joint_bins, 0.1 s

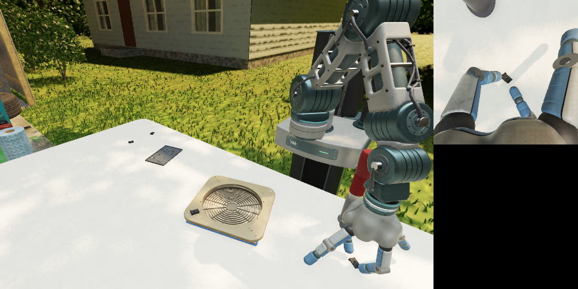R joints -13 -35 33 122 0 25 -2, 438 279 30, 0 -1 -100, 65 76 -1, 30, tips 0 -24 158, 123 0 138, 0 25 158, -124 0 138. Torso joints 583. Base. Camera 928 265 523, -67 -58 -47, -65 76 0

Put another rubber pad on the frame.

128 128 129 128 128 127 128 48 128 128 128 128 128 128 128 128 128 128 128 128 128 128 128 128
